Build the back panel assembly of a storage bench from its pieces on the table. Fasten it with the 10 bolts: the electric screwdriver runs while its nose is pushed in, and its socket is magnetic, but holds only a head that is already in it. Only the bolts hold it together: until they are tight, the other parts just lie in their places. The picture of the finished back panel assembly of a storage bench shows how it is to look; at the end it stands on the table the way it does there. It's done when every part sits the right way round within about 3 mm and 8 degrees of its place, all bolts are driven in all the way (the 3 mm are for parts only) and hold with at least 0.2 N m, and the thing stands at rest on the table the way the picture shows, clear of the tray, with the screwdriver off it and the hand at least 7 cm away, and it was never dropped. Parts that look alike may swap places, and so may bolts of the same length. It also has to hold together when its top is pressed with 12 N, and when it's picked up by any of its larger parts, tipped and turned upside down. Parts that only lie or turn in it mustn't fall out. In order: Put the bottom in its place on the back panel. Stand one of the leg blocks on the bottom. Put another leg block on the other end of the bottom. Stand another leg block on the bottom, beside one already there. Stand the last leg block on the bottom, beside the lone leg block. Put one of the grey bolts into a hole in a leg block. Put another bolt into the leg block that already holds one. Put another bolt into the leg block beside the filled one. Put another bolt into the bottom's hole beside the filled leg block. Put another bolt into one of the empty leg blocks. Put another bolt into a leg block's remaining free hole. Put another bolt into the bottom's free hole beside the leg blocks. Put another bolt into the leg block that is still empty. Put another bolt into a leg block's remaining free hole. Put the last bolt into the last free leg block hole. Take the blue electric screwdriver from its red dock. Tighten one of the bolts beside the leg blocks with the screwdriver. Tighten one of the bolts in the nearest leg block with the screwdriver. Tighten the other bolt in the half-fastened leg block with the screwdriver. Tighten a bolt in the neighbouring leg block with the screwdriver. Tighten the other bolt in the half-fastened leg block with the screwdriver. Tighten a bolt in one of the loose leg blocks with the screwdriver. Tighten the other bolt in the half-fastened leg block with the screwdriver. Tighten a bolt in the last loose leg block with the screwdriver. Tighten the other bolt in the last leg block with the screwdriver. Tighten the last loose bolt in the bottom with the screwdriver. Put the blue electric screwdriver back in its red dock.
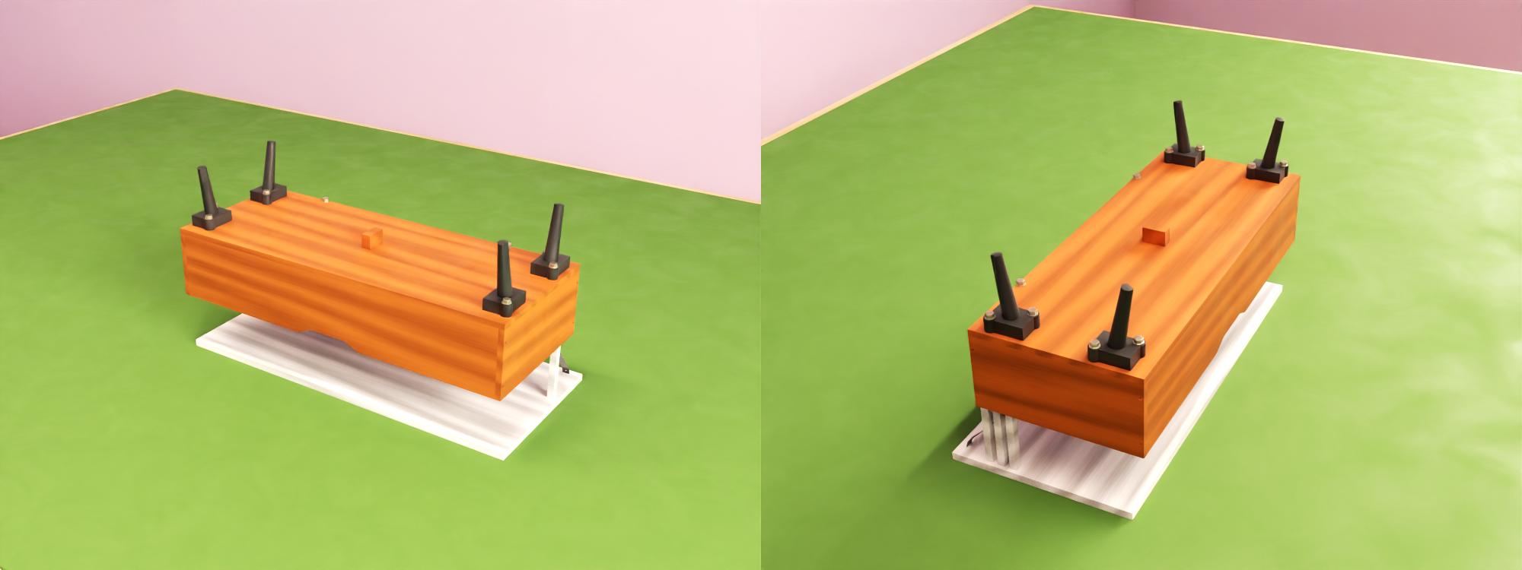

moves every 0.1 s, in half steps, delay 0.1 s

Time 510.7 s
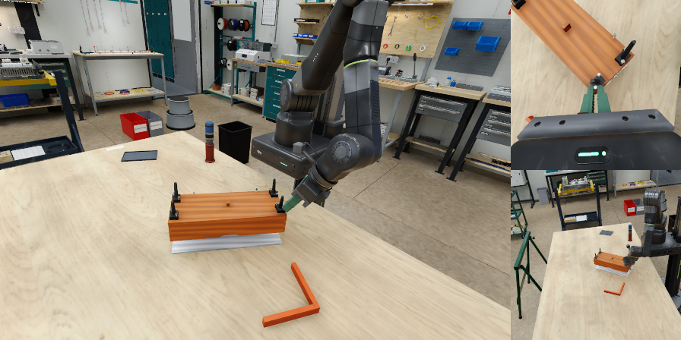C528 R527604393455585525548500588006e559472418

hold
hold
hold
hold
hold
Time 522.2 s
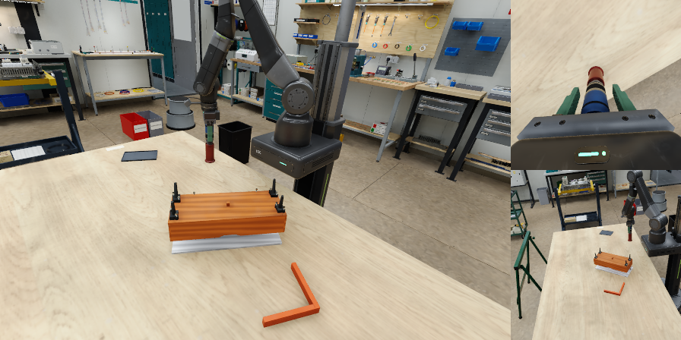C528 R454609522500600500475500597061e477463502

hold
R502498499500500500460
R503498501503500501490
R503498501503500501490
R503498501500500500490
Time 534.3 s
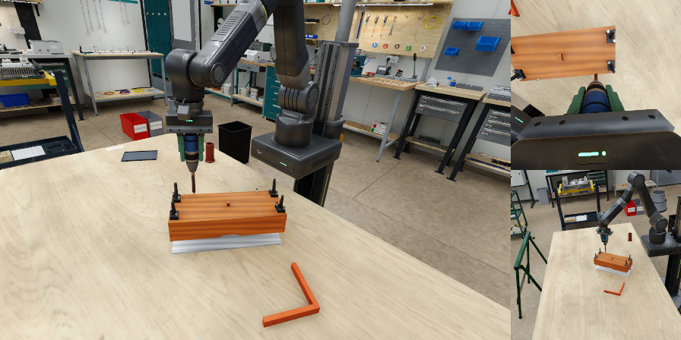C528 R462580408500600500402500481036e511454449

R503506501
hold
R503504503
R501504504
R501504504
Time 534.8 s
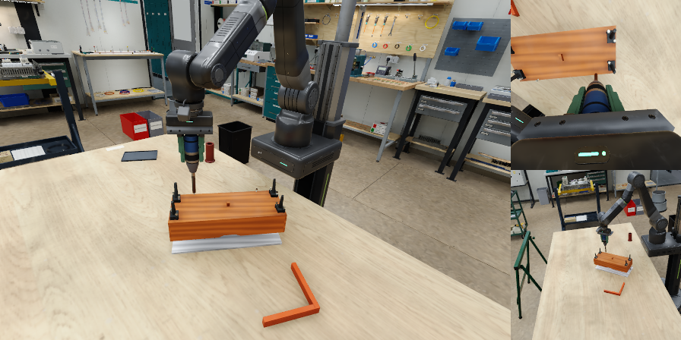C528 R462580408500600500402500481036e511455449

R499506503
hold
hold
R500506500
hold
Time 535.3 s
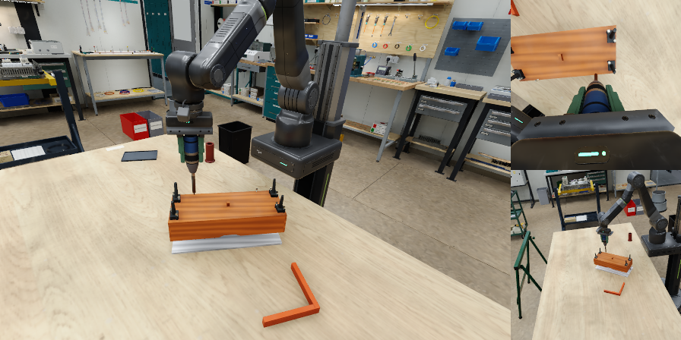C528 R462580408500600500402500481036e511455448

hold
R503506501
hold
hold
hold
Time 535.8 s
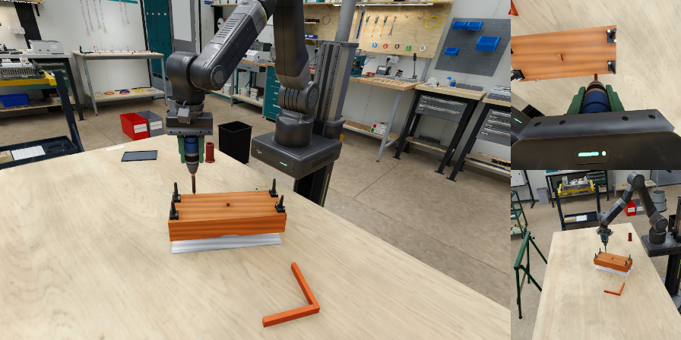C528 R462581408500600500402500481036e511455448

hold
R501504502
hold
hold
hold
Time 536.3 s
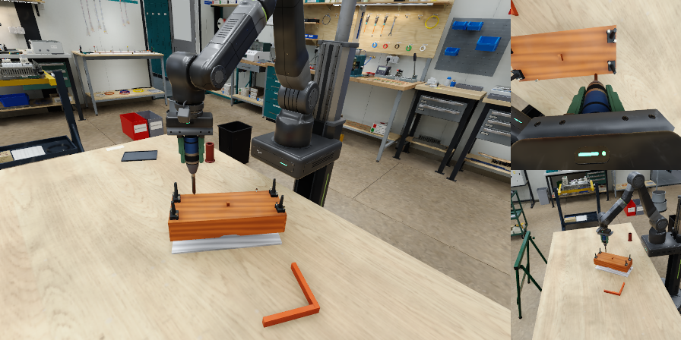C528 R462581408500600500402500481036e511455448

R501506502
hold
R500506500
hold
hold
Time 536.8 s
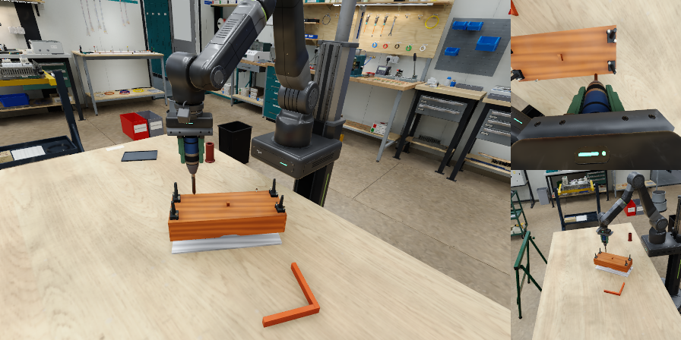C528 R462581408500600500402500481036e510455448

hold
R501506502
hold
hold
hold
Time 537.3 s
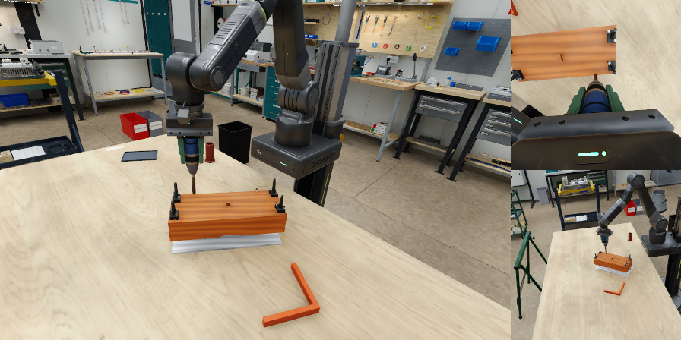C528 R462581408500600500402500481036e510455448

R500506500
hold
hold
hold
R501506502
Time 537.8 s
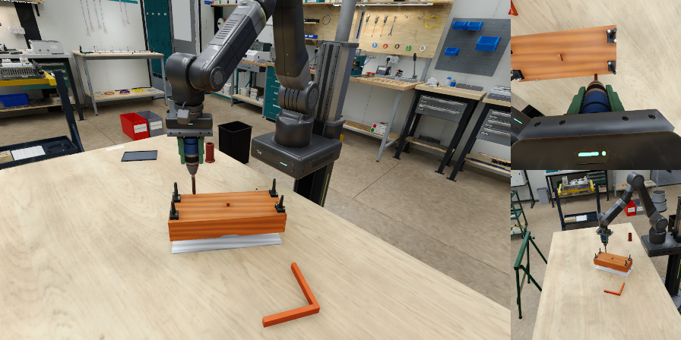C528 R462581408500600500402500481036e510455448

hold
hold
hold
hold
R500506500
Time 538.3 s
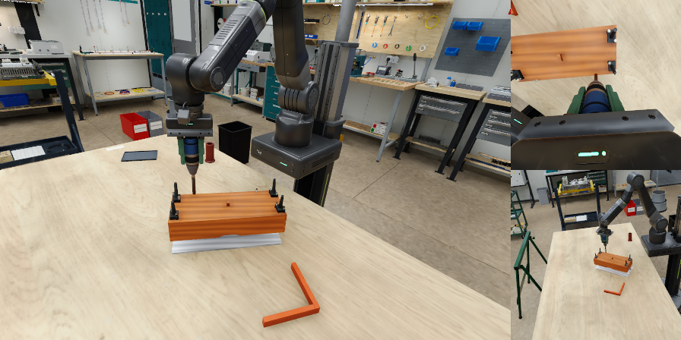C528 R462582408500600500402500481036e510455448

hold
hold
R501506502
hold
hold
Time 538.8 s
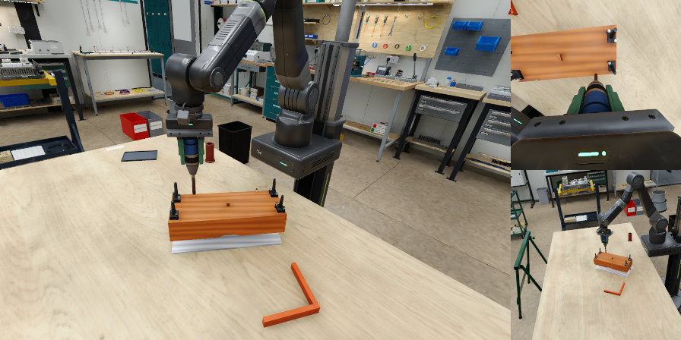C528 R462582408500600500402500481036e510455448

hold
hold
hold
R500506500
hold
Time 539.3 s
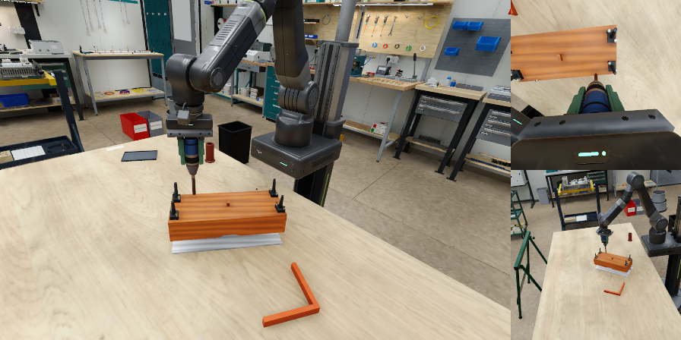C528 R462582408500600500402500481036e510455448

hold
R501506502
R501506502498500501500
hold
hold
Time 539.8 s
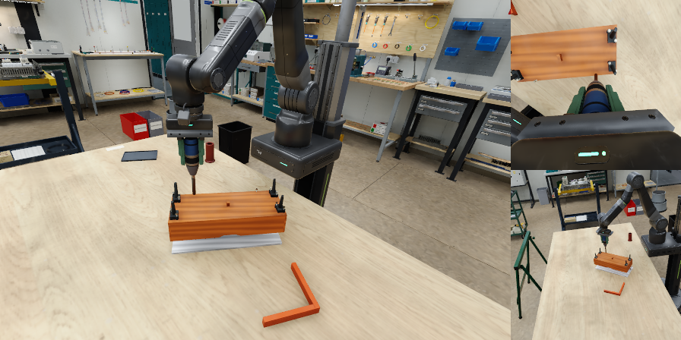C528 R462582408500600500402500481036e510456448

R502506499
hold
hold
hold
hold
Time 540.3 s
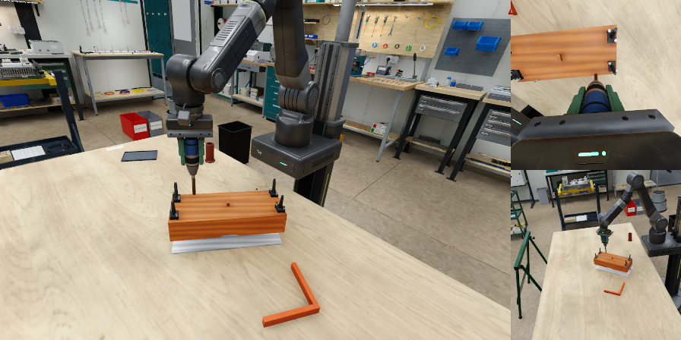C528 R462582408500600500402500481036e510456447

hold
hold
hold
hold
hold
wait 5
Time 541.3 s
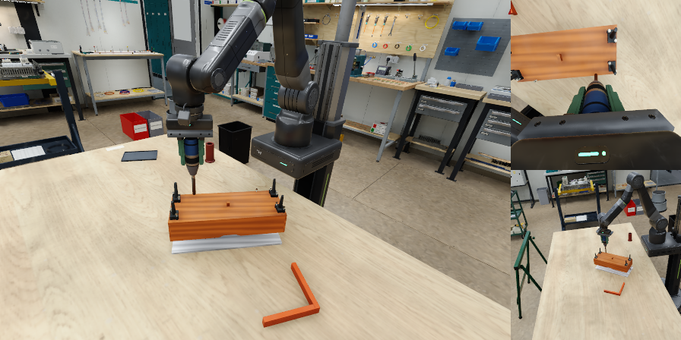C528 R462582408500600500402500481036e510456447

hold
hold
hold
hold
hold
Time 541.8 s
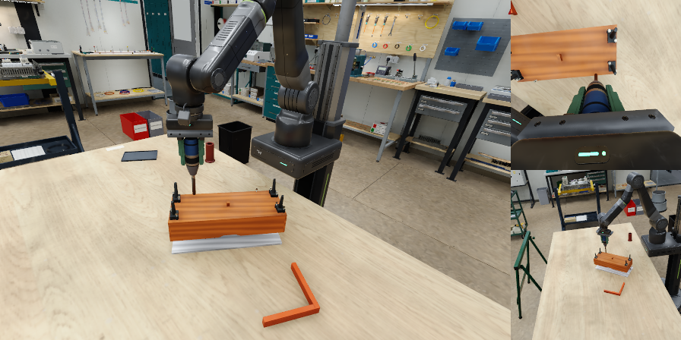C528 R462582408500600500402500481036e510456447

hold
hold
hold
hold
hold
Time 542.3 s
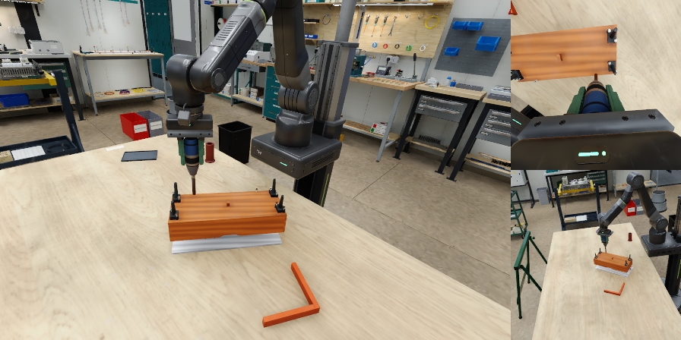C528 R462582408500600500402500481036e510456447

hold
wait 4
R496506499501500496500
R490506497505500490500
R485506493508500482500
R480506490511500479500
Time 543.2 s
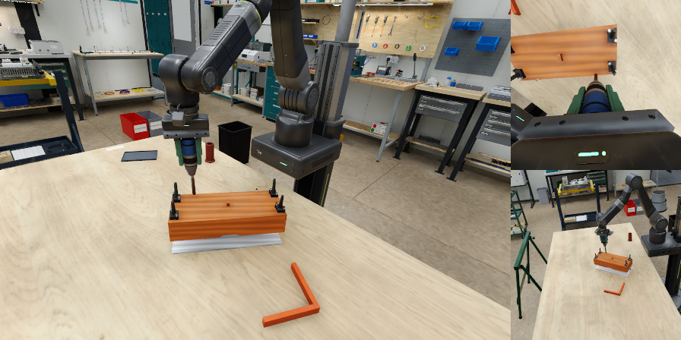C528 R460582407508600504402509481036e506458445

R476508487515500476500
R476508485514500474500
R476510487515500476500
R481510490511500479500
R487500494506500487500
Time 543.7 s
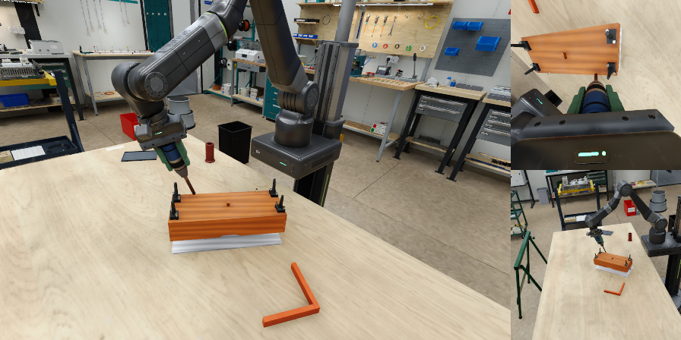C528 R453583403533592519408536484036e492471435

R495486498
R504464501495502508500
R512442504491500516500
R516430509487500524500
R515428512486500526500
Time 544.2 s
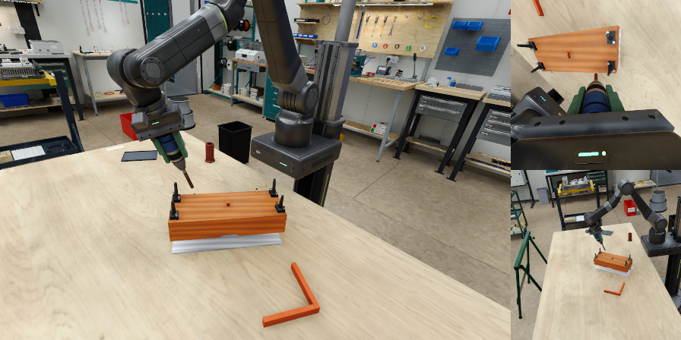C528 R454573403524596513405526482036e500463442

R499444504486500526500
R478472493486500526500
R471490489487500522500
R478496491489500517500
R486496497493500511500
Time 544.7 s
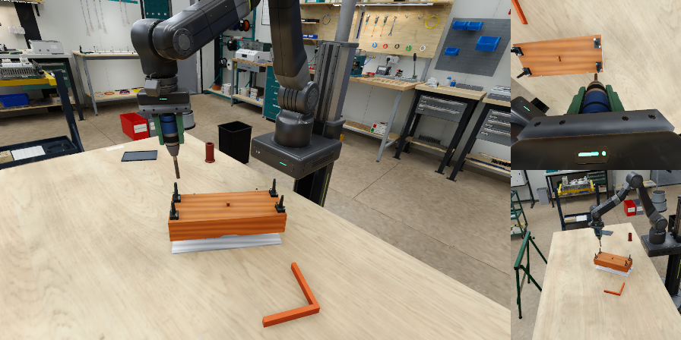C528 R450566402503600501402503481036e508455450

R493498498
R496498499499500503500
R498498501499500503500
hold
hold
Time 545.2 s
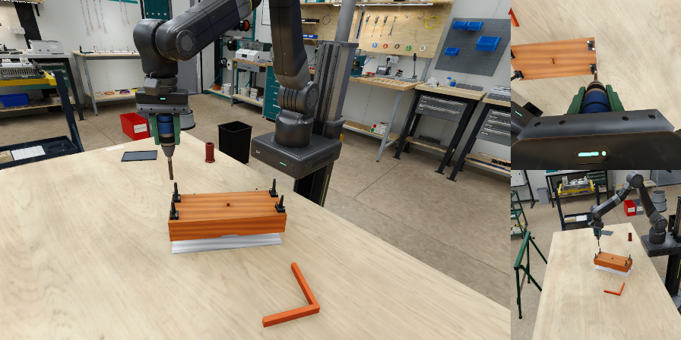C528 R448566402500600499402500481036e508455450

hold
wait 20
R500512506
R500530511
R501536508
R503530503
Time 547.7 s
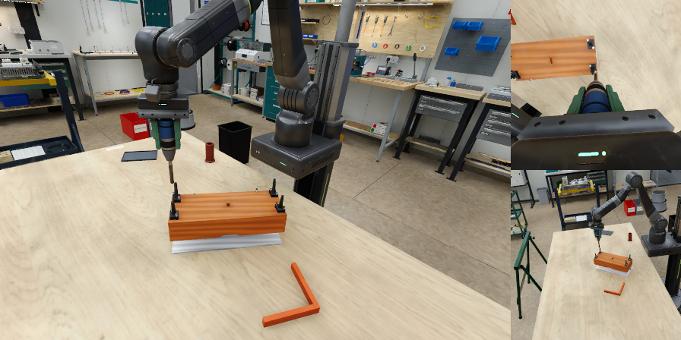C528 R448570403500600499402500481036e507456449

R503518501
R503510501
R503506501
R503504503
R501504504
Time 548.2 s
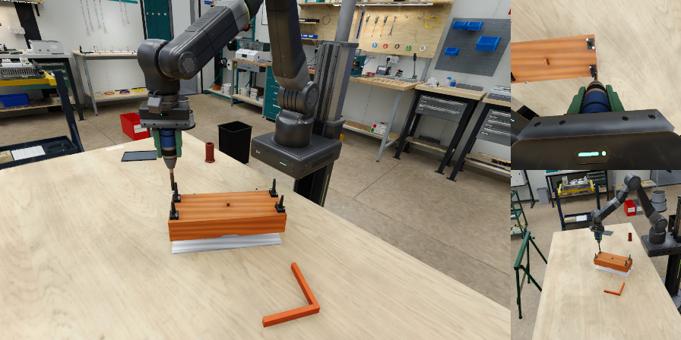C528 R449575403500600499402500481036e505458447

R501504502
R501502502
R503502501
R503502501
R503502501
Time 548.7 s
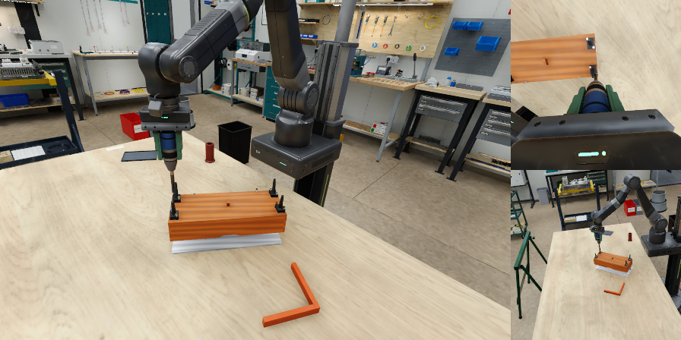C528 R449577403500600499402500481036e505458446

hold
R501502502
hold
hold
hold
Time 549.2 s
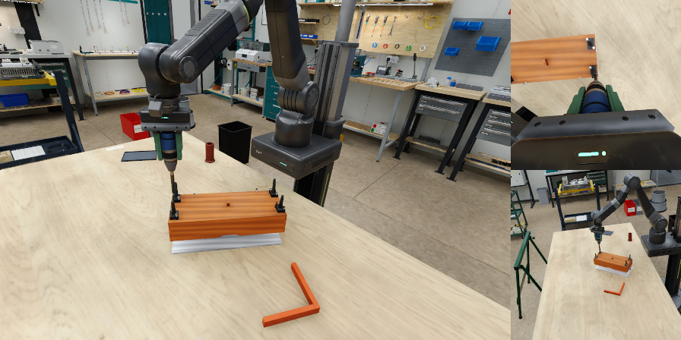C528 R449577403500600499402500481036e505458446

hold
R501504502
hold
R503504503
R503504503
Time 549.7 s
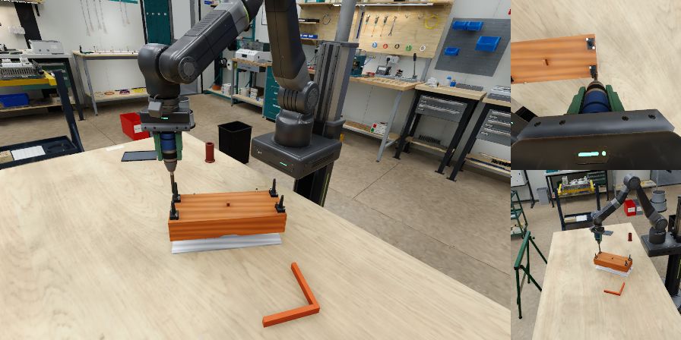C528 R449577403500600499402500481036e505458446

R501504504
hold
R503506503
R503506501
hold
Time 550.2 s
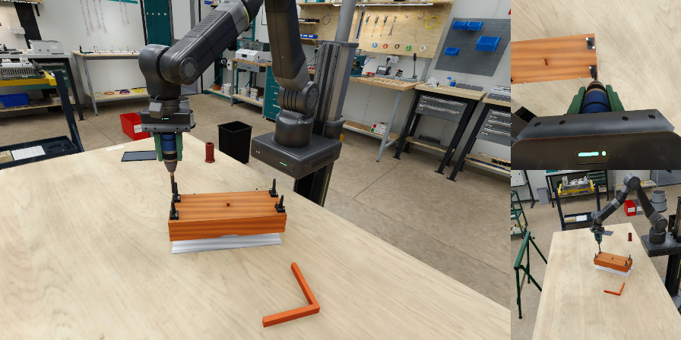C528 R449578403500600499402500481036e504459446

hold
R501504502
hold
hold
R503504501
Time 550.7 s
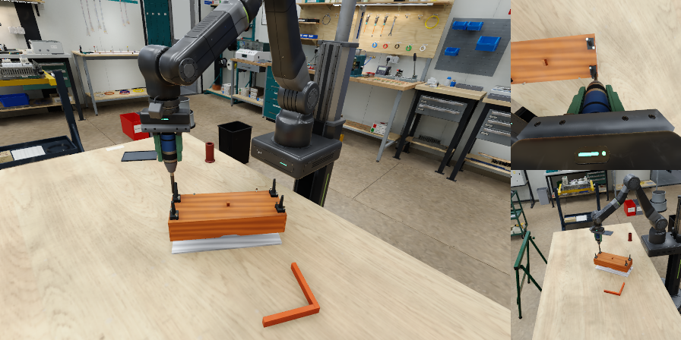C528 R449578403500600499402500481036e504459446

R501506502
hold
hold
hold
hold
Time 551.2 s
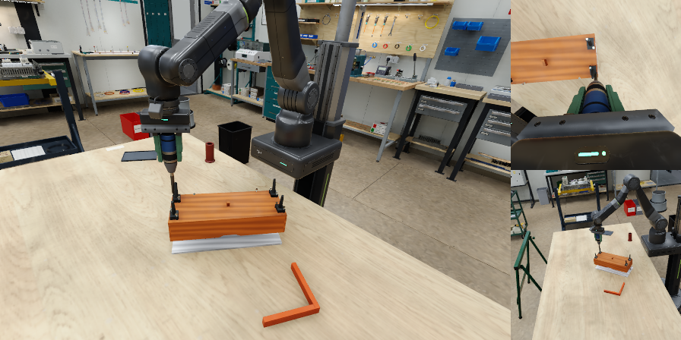C528 R449578403500600499402500481036e504459445

hold
hold
hold
R501506504
hold
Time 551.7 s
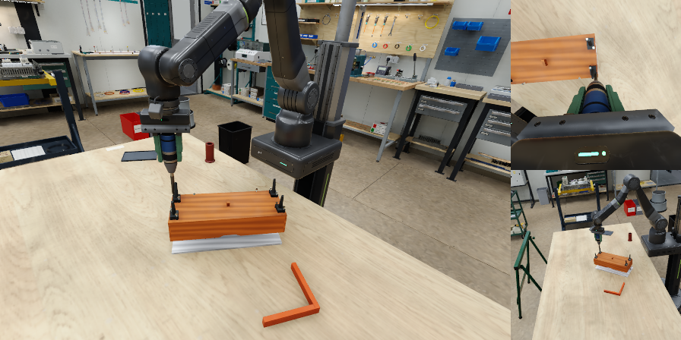C528 R449578403500600499402500481036e504459445

hold
R501506502
hold
hold
hold
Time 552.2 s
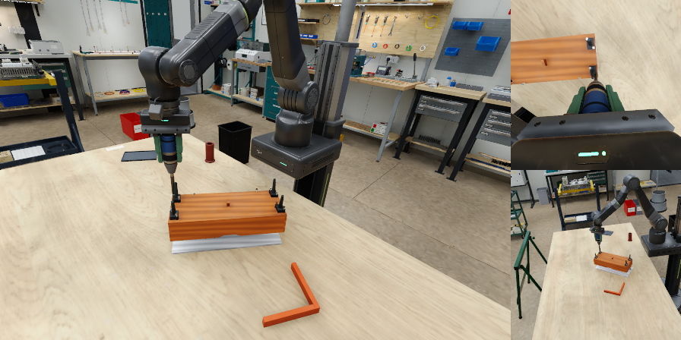C528 R449579403500600499402500481036e504459445

R501506502
hold
R501506502
hold
R501506504
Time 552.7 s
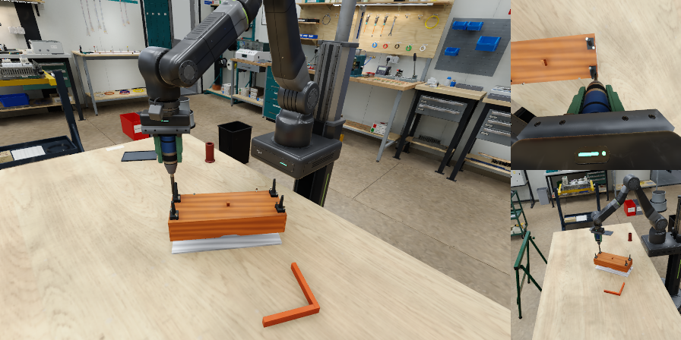C528 R449579403500600499402500481036e504459445

hold
R501506502
hold
R501506502
hold
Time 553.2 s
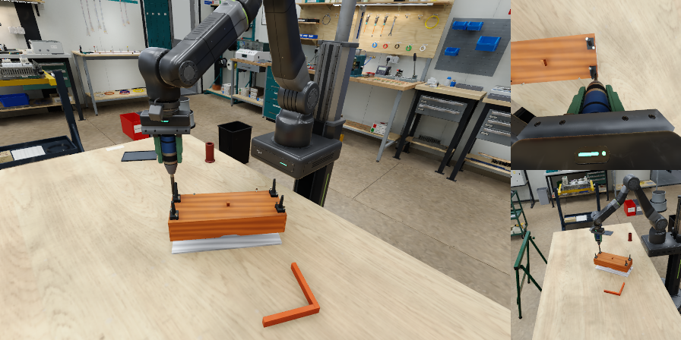C528 R449579403500600499402500481036e504459445

hold
R501508502
hold
hold
hold
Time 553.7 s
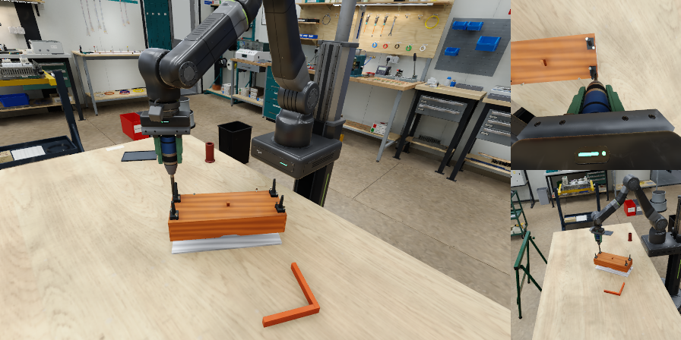C528 R449580403500600499402500481036e504459445

hold
hold
hold
hold
R501506504
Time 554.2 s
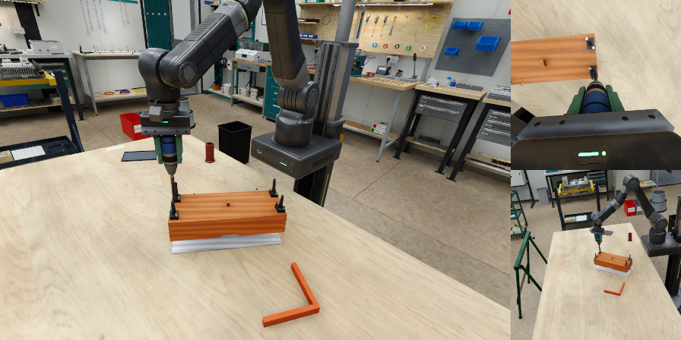C528 R449580403500600499402500481036e504459445

hold
R501506502
hold
hold
hold
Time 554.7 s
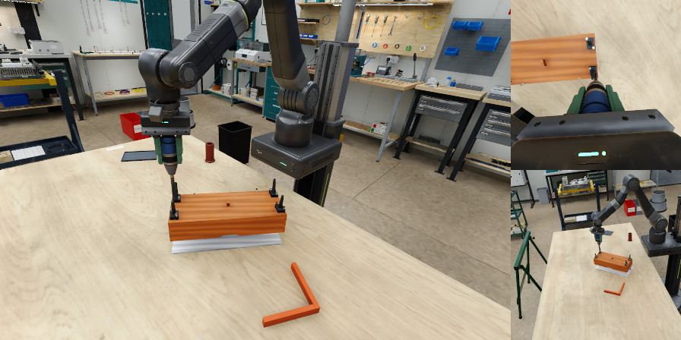C528 R449580403500600499402500481036e503459445

R501506504
hold
hold
R501506502
hold
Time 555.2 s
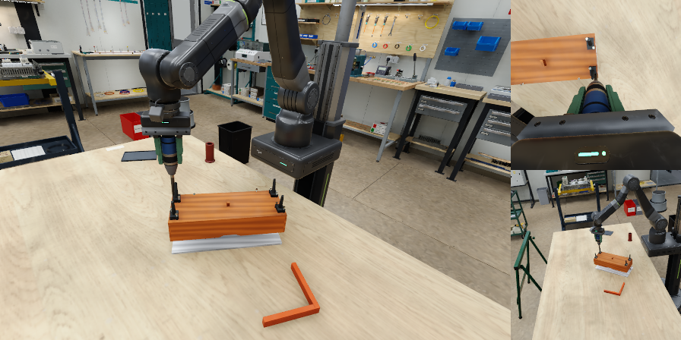C528 R449580403500600499402500481036e504459445

R501506502502500499500
R496504499504500494500
R488504496508500487500
R481506490511500479500
R476508487516500473500
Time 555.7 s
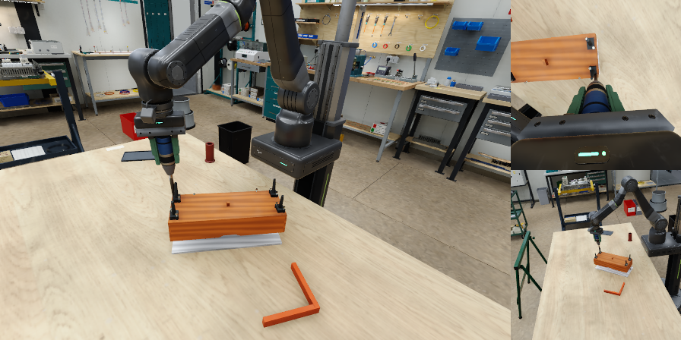C528 R447580402508600503402508480036e501462443

R476510485518500472500
R476510485516502473500
R479508489513500476500
R485504493509500484500
R493488498501500497500
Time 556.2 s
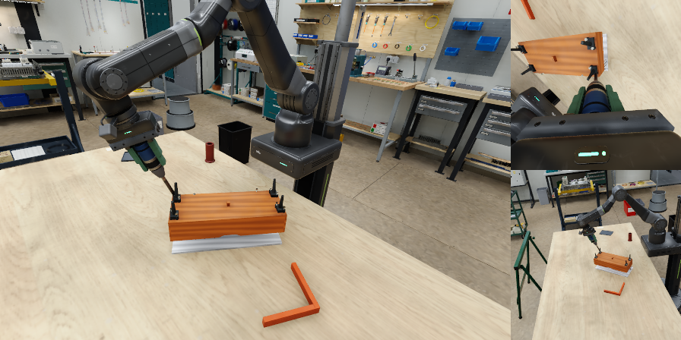C528 R439581397535592519409538484036e485479432

R501468504495500508500
R512446510490500519500
R519438512486500526500
R532440507483500530500
R541452502483500530500
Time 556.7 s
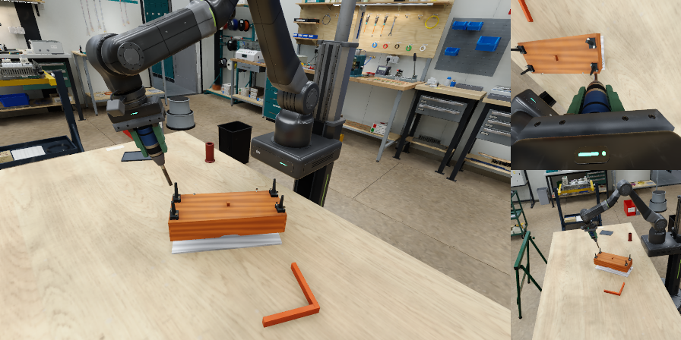C528 R442570399520597511404521482036e493468439

R547472494486500526500
R547488487489500521500
R535496490492500513500
R522498496496500506500
hold
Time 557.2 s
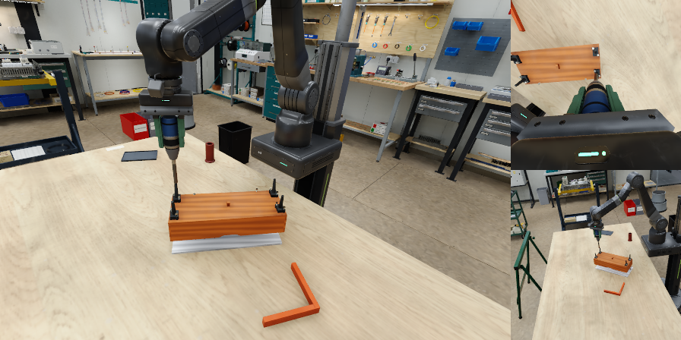C528 R453565397500600500402500481036e510455448

hold
R501496502
hold
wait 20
R501512504
R501530508
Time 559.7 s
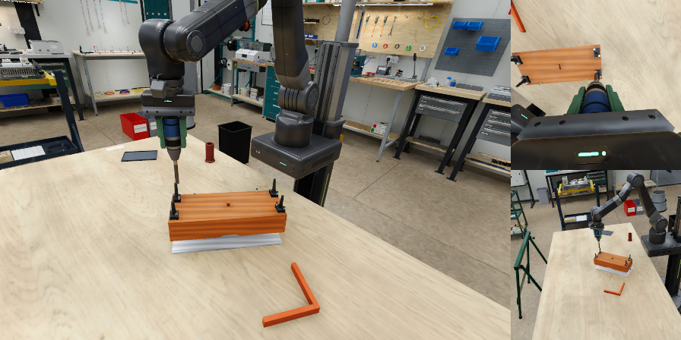C528 R454566397500600499402500481036e510455448

R501536508
R500530506
R499520504
R499510504
R501506502
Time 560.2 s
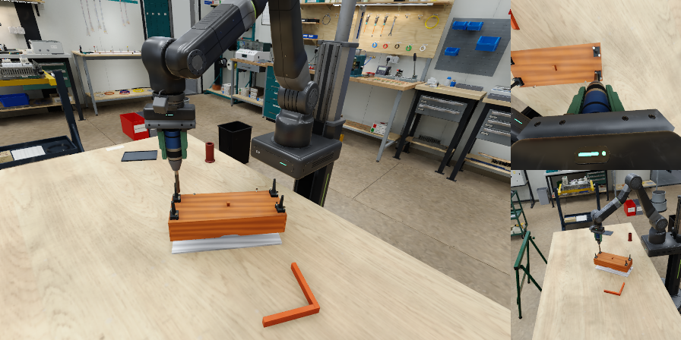C528 R453574398500600499402500481036e508457445

R503504501
R503502501
R503502501
R503502501
R501502502
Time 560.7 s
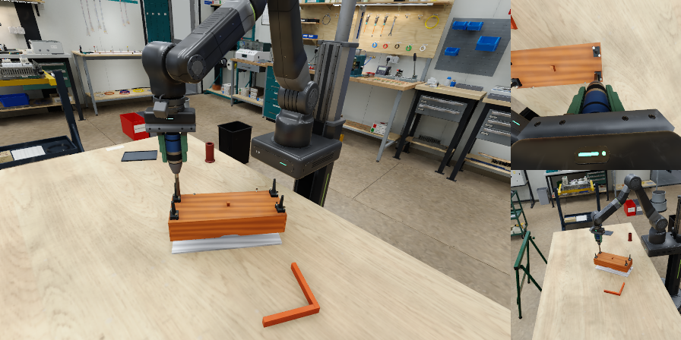C528 R453576398500600499402500481036e507458445

R501502502
R503504501
R503502501
hold
hold
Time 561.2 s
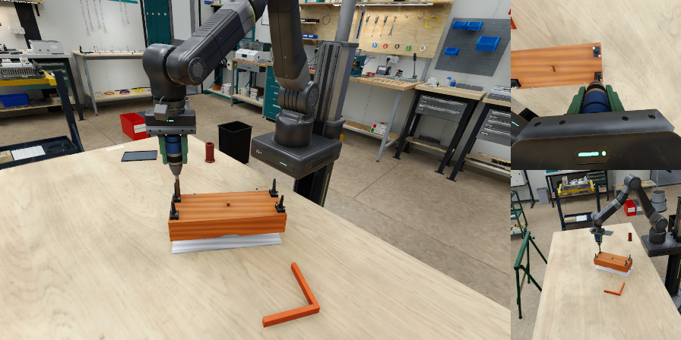C528 R453577398500600500402500481036e507459444

hold
hold
hold
R501504502
R501506502
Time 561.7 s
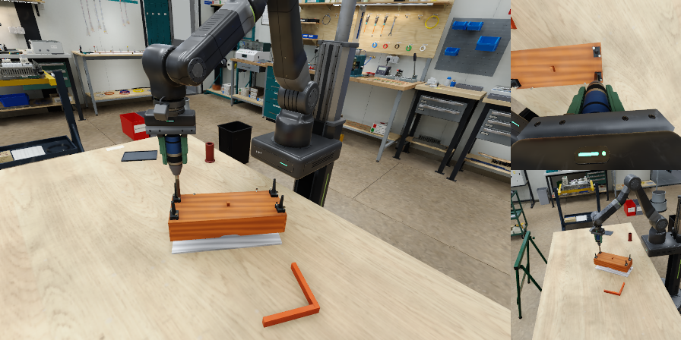C528 R453577398500600500402500481036e507459444

R503504501499500503500
R503504501
hold
R501506502
hold
